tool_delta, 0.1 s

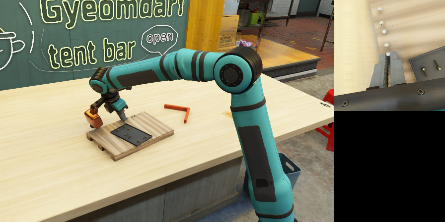R -148 677 1182, 32 90 31, 69 1 -73, 6. Base. Camera 725, 3 47 88, 100 -7 0

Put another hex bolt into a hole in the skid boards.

R500499504500500500494 B500500500
